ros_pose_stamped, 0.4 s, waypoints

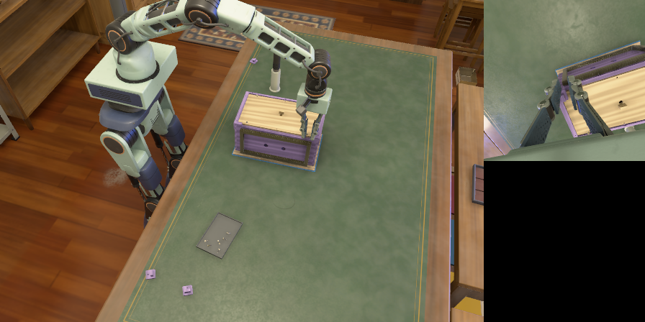R 645 -14 972, 1 0 -100, -100 3 -1, 17. Base. Camera 738 -1001 2000, -20 60 -77, 95 31 -1
pose: {position: {x: 0.6455, y: -0.0136, z: 0.9717}, orientation: {x: -0.696, y: 0.718, z: -0.003, w: 0.006}}
gripper: {position: 0.0171}
base: {forward: 0.0000, left: 0.0000, turn_left: 0.000}

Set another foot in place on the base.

pose: {position: {x: 0.5898, y: -0.1610, z: 0.9743}, orientation: {x: -0.597, y: 0.802, z: -0.004, w: 0.030}}
gripper: {position: 0.0221}
base: {forward: -0.0001, left: 0.0002, turn_left: 0.000}
